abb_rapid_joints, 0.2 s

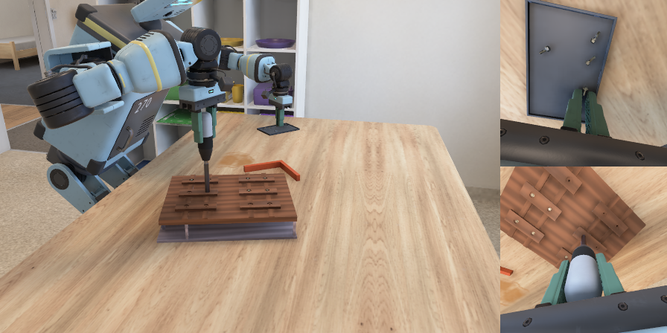R joints 128 69 -77 118 -79 105 -110, 429 -347 974, 0 -1 -100, -33 -94 1, 36. L joints 85 75 -62 105 -101 85 -109, 457 447 778, 0 0 -100, -68 73 0, 7. Torso joints 342. Base. Camera 779 -1251 1286, -24 89 -38, 97 25 -1
T_ROB_R: MoveAbsJ [127.9,69.4,-77.5,117.8,-79.4,105.3,-110.4], vmax, fine, tool0;
T_ROB_R: g_MoveTo 36.0;
T_ROB_L: MoveAbsJ [85.4,74.6,-62.3,104.8,-100.7,85.2,-108.9], vmax, fine, tool0;
T_ROB_L: g_MoveTo 7.1;
Set_torso [341.5];
Set_base [0.0,0.0,0.0];

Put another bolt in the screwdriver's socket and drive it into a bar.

T_ROB_R: MoveAbsJ [127.4,69.6,-77.9,118.0,-79.8,104.6,-110.2], vmax, fine, tool0;
T_ROB_R: g_MoveTo 0.6;
T_ROB_L: MoveAbsJ [85.3,74.3,-62.4,104.6,-100.9,85.1,-108.9], vmax, fine, tool0;
T_ROB_L: g_MoveTo 8.6;
Set_base [-0.1,-0.1,0.0];
